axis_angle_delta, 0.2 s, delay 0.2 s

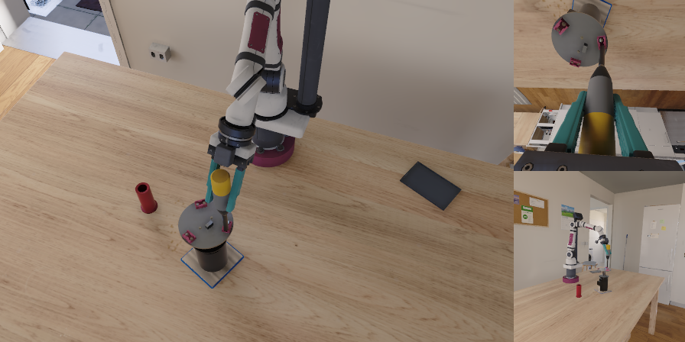R 421 45 339, 49 -6 -87, 11 99 -1, 37. Camera 844 283 1118, -54 -20 -82, -34 94 -1

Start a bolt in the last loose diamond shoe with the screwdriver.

position: 0.0 0.0 -0.2; rotation: 0.72 -0.69 0.02 0.2; gripper: 2.7
